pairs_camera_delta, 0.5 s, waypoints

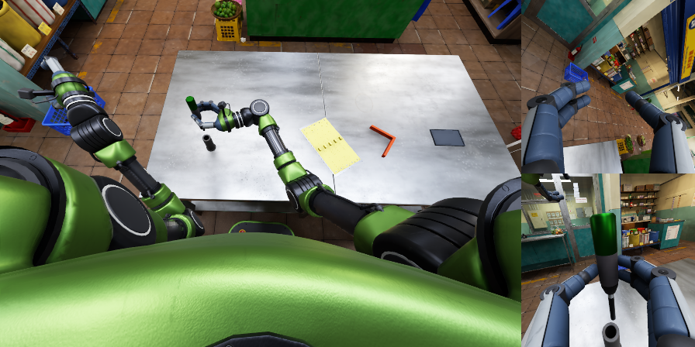R -239 -231 691, -95 -29 12, 31 -89 34, 23, tips 0 -20 145, 12 20 146, -12 20 146. L -570 -252 495, -83 -43 35, 24 -85 -47, 49, tips 0 34 145, 12 -33 146, -12 -33 146. Base. Camera 1577, 0 -36 -93

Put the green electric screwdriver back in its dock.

R: position x=+3 y=+15 z=+22 rotation rx=+0.4 ry=+0.1 rz=+0.0 grip=-15 thumb thumb_x=+0 thumb_y=+21 thumb_z=-9 index index_x=+0 index_y=-19 index_z=-8 middle middle_x=+0 middle_y=-17 middle_z=-6 | L: position x=+0 y=+0 z=+0 thumb thumb_x=+0 thumb_y=+0 thumb_z=+0 index index_x=+0 index_y=+0 index_z=+0 middle middle_x=+0 middle_y=+0 middle_z=+0 | base forward=+0 left=+0 turn_left=+0.0
